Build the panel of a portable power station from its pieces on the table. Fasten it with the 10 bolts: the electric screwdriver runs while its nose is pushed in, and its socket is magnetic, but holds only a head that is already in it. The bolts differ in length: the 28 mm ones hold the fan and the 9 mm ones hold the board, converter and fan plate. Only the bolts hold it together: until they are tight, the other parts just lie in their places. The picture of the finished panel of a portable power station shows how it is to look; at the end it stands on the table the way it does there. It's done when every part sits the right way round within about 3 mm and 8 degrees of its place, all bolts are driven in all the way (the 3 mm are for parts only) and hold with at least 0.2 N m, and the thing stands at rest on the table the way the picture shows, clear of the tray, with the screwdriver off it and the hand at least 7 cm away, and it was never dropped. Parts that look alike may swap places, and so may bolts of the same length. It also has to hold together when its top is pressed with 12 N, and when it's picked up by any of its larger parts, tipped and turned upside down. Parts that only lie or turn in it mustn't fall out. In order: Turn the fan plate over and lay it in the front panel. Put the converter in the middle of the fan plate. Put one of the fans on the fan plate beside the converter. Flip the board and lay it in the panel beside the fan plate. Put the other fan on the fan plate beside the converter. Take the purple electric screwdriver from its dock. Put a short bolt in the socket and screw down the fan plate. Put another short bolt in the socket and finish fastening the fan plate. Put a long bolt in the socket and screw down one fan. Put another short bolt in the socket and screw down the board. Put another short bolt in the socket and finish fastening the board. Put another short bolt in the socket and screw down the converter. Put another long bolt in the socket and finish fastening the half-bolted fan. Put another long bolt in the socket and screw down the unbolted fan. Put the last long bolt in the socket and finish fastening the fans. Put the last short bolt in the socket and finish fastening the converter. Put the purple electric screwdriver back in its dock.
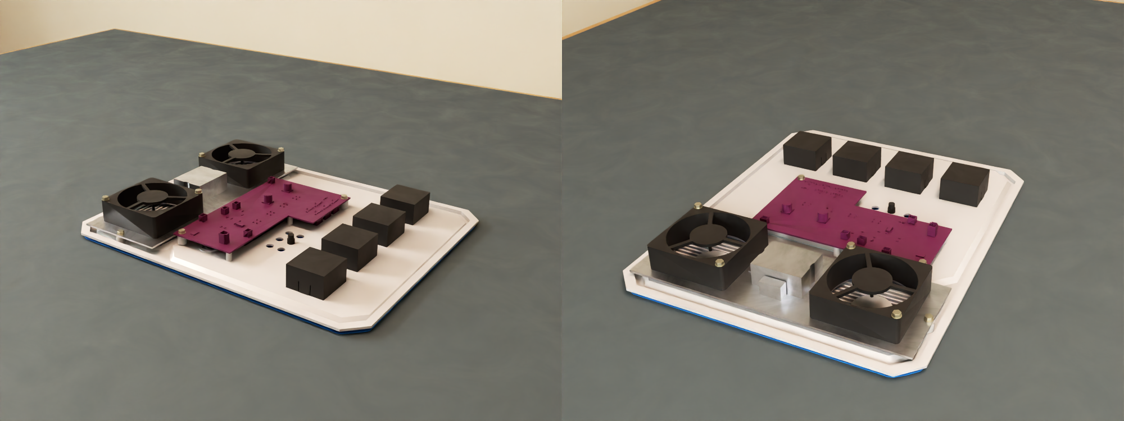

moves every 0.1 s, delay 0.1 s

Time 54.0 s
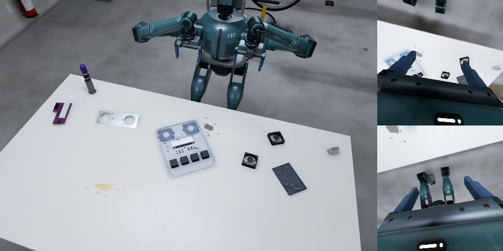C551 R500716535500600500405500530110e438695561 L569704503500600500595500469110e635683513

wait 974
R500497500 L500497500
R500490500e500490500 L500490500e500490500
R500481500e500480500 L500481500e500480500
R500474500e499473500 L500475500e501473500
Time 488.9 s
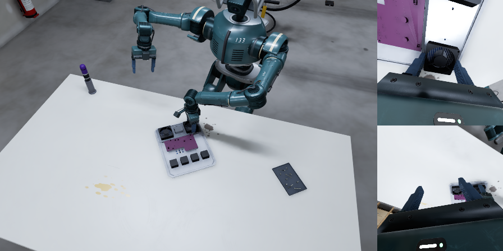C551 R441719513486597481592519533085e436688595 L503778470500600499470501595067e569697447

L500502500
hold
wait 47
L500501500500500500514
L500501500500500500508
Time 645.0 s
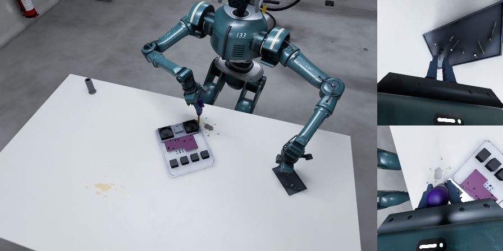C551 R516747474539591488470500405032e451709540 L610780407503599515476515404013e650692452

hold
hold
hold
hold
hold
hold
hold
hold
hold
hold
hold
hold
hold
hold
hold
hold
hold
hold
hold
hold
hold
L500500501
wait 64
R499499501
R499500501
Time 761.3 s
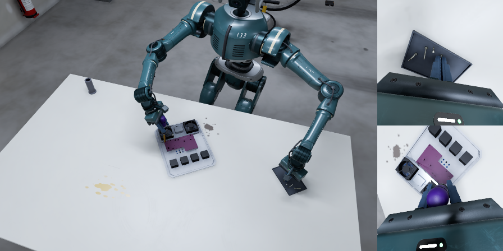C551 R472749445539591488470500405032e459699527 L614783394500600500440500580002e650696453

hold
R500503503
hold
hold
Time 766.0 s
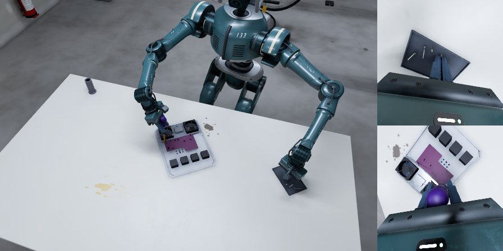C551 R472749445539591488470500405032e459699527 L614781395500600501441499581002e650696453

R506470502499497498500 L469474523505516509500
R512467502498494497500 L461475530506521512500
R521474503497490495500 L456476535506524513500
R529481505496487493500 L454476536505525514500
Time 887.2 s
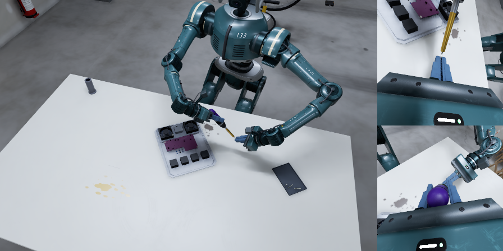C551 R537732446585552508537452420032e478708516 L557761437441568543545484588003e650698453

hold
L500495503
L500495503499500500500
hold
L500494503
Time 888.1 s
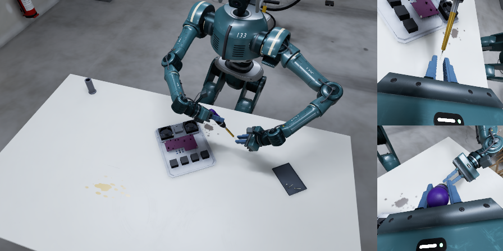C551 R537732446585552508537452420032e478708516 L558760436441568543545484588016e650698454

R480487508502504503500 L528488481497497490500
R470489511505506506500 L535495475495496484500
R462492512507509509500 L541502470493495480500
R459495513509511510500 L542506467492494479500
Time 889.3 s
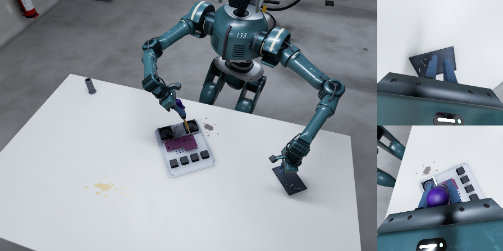C551 R492731457561579496506490401032e454699533 L608768395502600507510493599016e649693452

R457495514506516509500 L538505471488493483500
R457495514505516509500 L528509479491495487500
R456496514504516509500 L517514488494498492500
R461499513503514508500 L507514496496499496500
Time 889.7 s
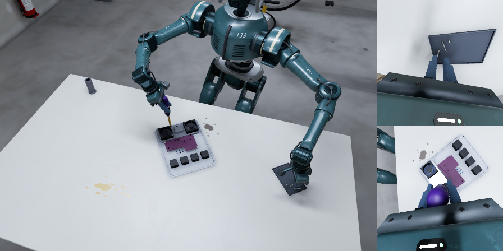C551 R474731461548587490484498401032e447695541 L622774383523597494501506600016e646695450

R469503511503511506500 L502510500
R480506508502507504500 L500503502
R490507505
R496505504
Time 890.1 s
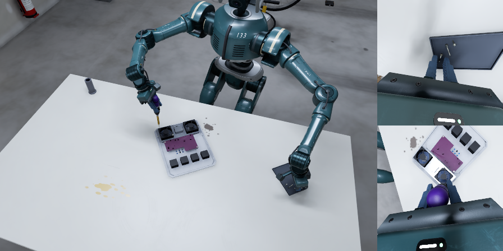C551 R463735464539591488470500405032e444694546 L624780382525597493500508600016e643697449

R499501504499500500500 L499494502
hold
hold
hold
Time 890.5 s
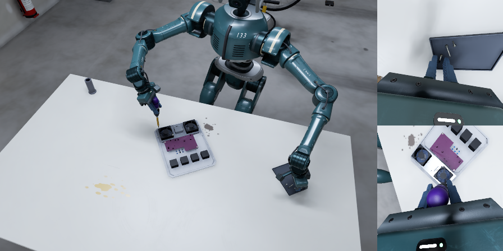C551 R463737464539591488470500405032e444695546 L623780382525597492500508600016e643698449

hold
hold
hold
hold
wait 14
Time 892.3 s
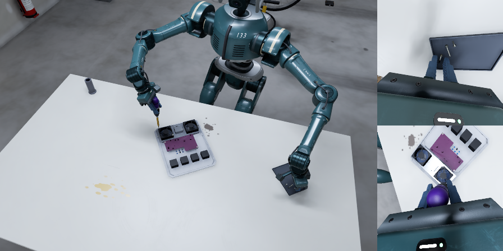C551 R463737464539591488470500405032e444695546 L623780382525597492500508600016e643698449

hold
hold
hold
hold
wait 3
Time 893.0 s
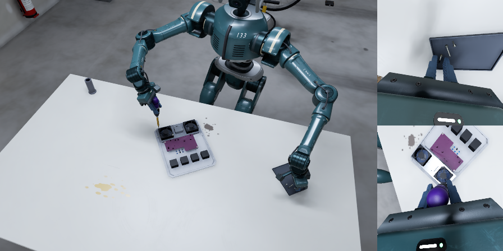C551 R463737464539591488470500405032e444695546 L623780382525597492500508600016e643698449

hold
hold
hold
hold
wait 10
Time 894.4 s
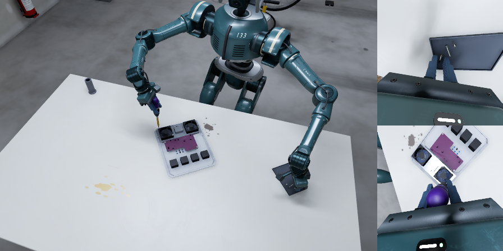C551 R463737464539591488470500405032e444695546 L623780382525597492500508600016e643698449

hold
hold
hold
hold
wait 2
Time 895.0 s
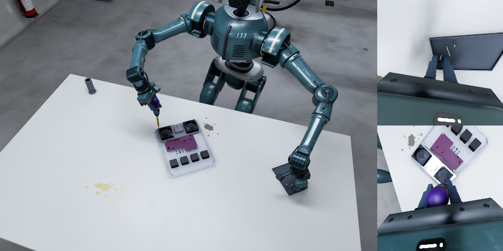C551 R463737464539591488470500405032e444695546 L623780382525597492500508600016e643698449

hold
hold
hold
hold
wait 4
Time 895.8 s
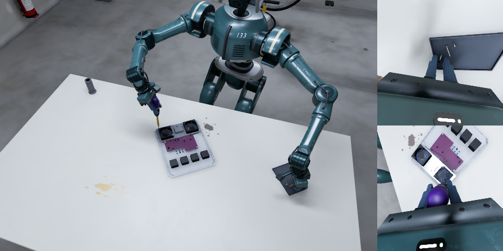C551 R463737464539591488470500405032e444695546 L623780382525597492500508600016e643698449

hold
hold
hold
hold
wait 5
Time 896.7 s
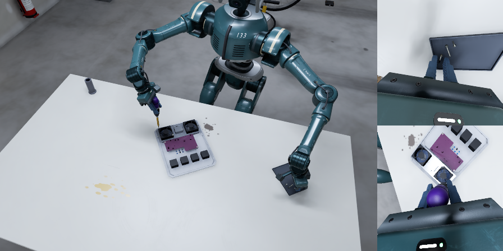C551 R463737464539591488470500405032e444695546 L623780382525597492500508600016e643698449

hold
hold
hold
hold
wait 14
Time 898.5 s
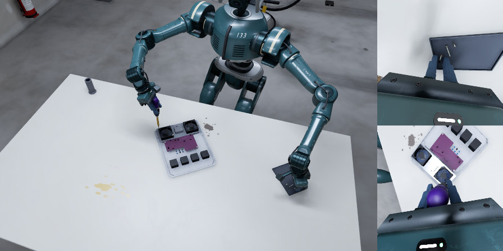C551 R463737464539591488470500405032e444695546 L623780382525597492500508600016e643698449

hold
hold
hold
hold
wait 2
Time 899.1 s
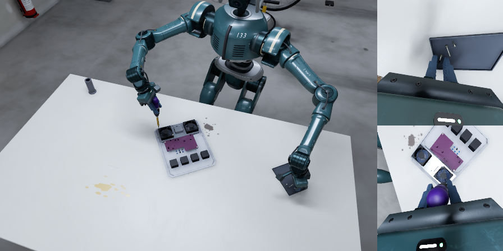C551 R463737464539591488470500405032e444695546 L623780382525597492500508600016e643698449

hold
hold
hold
hold
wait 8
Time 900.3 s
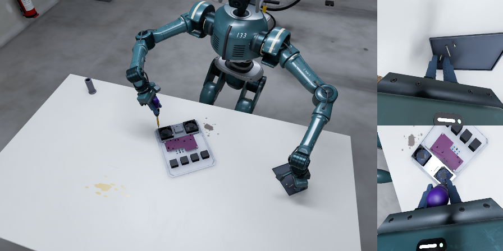C551 R463737464539591488470500405032e444695546 L623780382525597492500508600016e643698449

R499495504 L500494503
R499496504 L500498503
R499497504 L500500503
R499497504 L499499503
R499497504 L499497502
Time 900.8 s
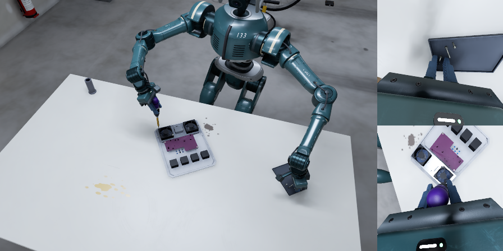C551 R463738464539591488470500405032e444695546 L624782382525597492500508600016e643698449

R499497504
L499496502
R499495503
L499496503499500500492
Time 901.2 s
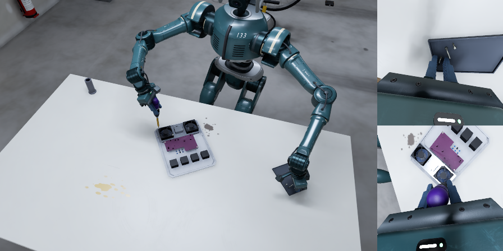C551 R463739464539591488470500405032e444696546 L624782382525597493500508600016e642698449

hold
L500496502
hold
hold
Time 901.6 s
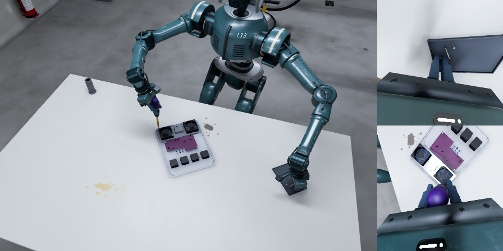C551 R463739464539591488470500405032e444696546 L623782382525597493500507600007e642698449

L500495502499500500497
hold
L500495503
L500494504500500500500
L501494508503500500500
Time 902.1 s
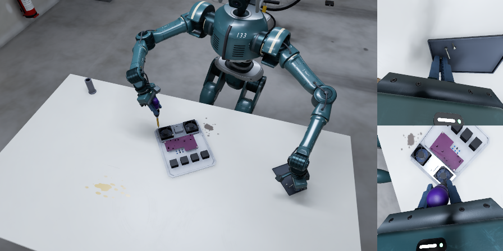C551 R463738464539591488470500405032e444695546 L623782382525597493500508600006e642698449

L501494511505500500500
L501494511505500500500
L501494510504500500500
hold
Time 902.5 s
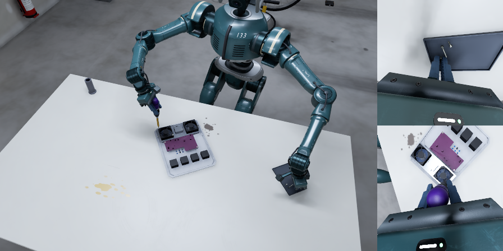C551 R463738464539591488470500405032e444695546 L624782384524597498500502600006e642699449

L500494505501500500507
hold
hold
hold
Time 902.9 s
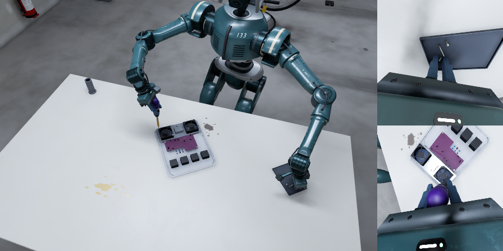C551 R463738464539591488470500405032e444695546 L624783386525597501501499600013e642699449

hold
L501493503499500501500
L502493503499500504500
L505493503499500509500
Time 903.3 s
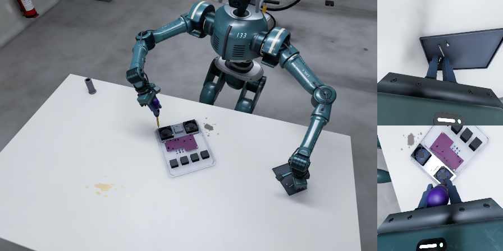C551 R463738464539591488470500405032e444695546 L624783386524597501501499600013e642699449

L507493503500500513500
L508492503499500515500
L506491503499500514500
L503491503499500508500
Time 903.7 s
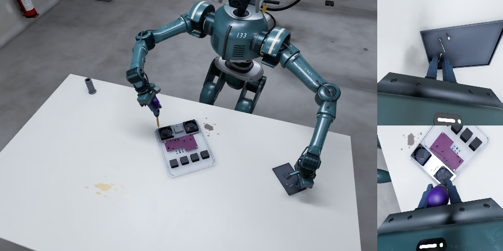C551 R463738464539591488470500405032e444695546 L627783386508600501501499600013e648698452

L501493502
hold
hold
hold
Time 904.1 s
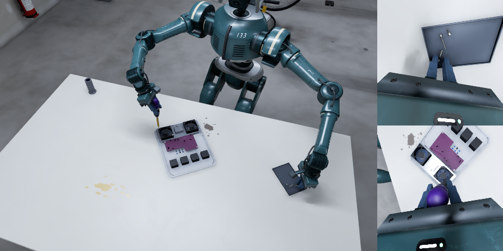C551 R463738464539591488470500405032e444695546 L628782386501600500501500600013e650697453

hold
hold
hold
hold
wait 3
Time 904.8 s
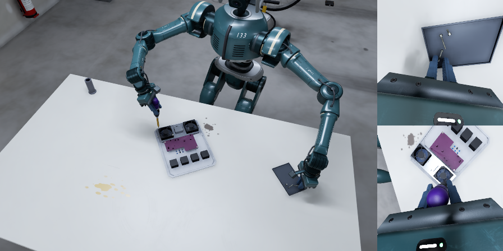C551 R463738464539591488470500405032e444695546 L628782386501600500501500600013e650697453

hold
hold
hold
hold
hold
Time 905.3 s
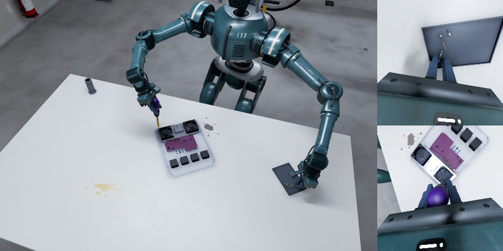C551 R463738464539591488470500405032e444695546 L628782386501600500501500600013e650697453

hold
hold
hold
hold
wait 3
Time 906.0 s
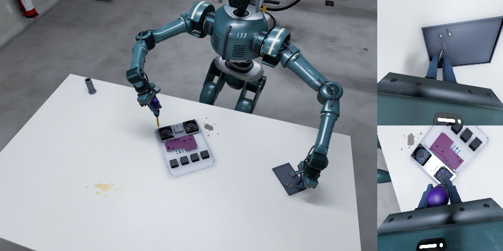C551 R463738464539591488470500405032e444695546 L628782386501600500501500600013e650697453

hold
hold
hold
hold
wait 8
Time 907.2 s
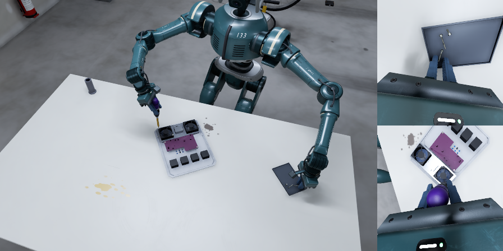C551 R463738464539591488470500405032e444695546 L628782386501600500501500600013e650697453

hold
hold
hold
hold
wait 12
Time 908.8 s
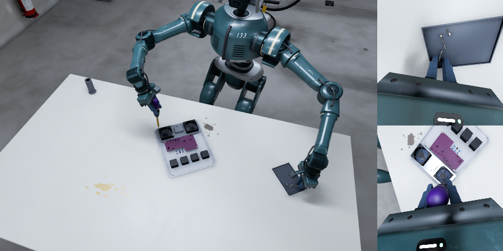C551 R463738464539591488470500405032e444695546 L628782386501600500501500600013e650697453

hold
hold
hold
hold
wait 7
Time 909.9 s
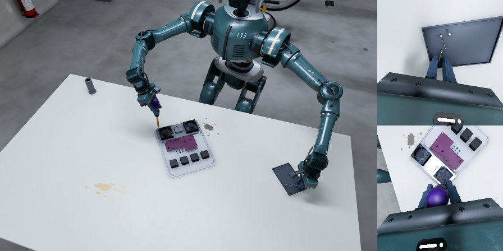C551 R463738464539591488470500405032e444695546 L628782386501600500501500600013e650697453

hold
hold
hold
hold
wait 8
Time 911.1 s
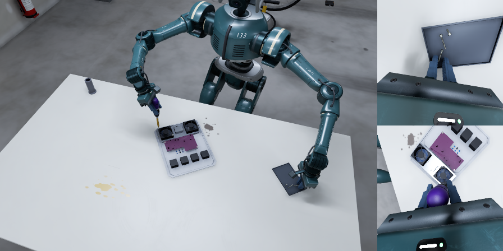C551 R463738464539591488470500405032e444695546 L628782386501600500501500600013e650697453

hold
R499496504
R499500504 L497493501499502501500
R499503504 L496494500499503501500
R500504503
R500502503 L500494502
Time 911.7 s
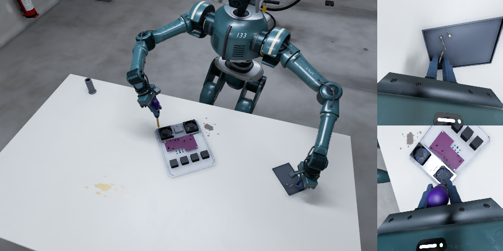C551 R463741464539591488470500405032e444696547 L627782385500600500503500600013e649698453

R500501503 L501494503
R499499504 L502494503
L501495503
R500496504 L501495502
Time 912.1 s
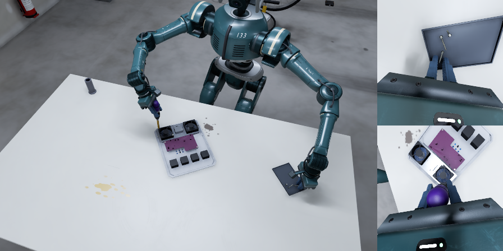C551 R463743464539591488470500405032e444697546 L628783385500600500503500600013e649698453

R500496504 L499495502
R499497504
R498497503
R498498503 L499495502499501500495
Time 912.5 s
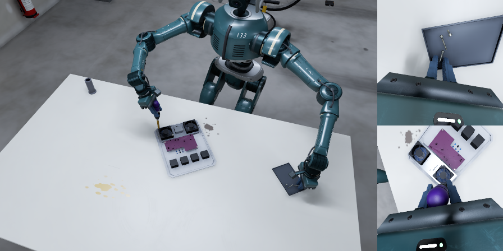C551 R463743464539591488470500405032e444698547 L628783385500600500503500600013e649698453

R499498503
R500499503
R500502503 L500495503
R500503504 L500495503500500500494
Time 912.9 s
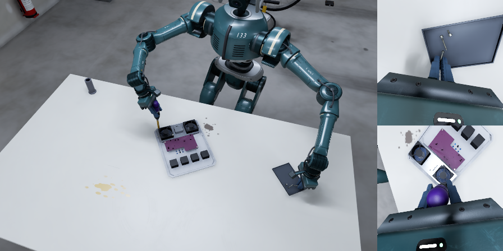C551 R463743464539591488470500405032e445698546 L628783385500600500504500600006e649698453

R499503504
R499503504
hold
hold
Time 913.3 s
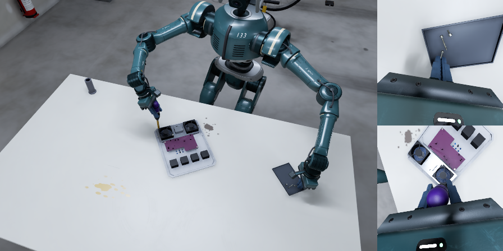C551 R463744464539591488470500405032e445698546 L628783385500600501504499600002e649698453

hold
hold
hold
R500503504
